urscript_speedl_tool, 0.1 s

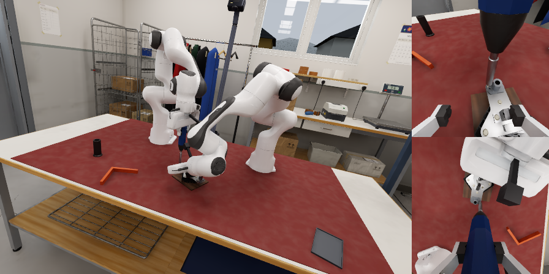R -69 334 929, 1 100 0, -54 0 -84, 34. L -49 490 872, -52 46 72, 81 0 59, 80. Camera 576, 5 35 94, 99 -13 0

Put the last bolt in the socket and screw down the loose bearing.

speedl(in_tool([-0.004, 0.001, 0.007, 0.00, 0.00, 0.00]), a=5) # right
rq_move(178) # right
speedl(in_tool([-0.003, 0.000, 0.006, 0.00, 0.00, 0.00]), a=5) # left
rq_move(0) # left
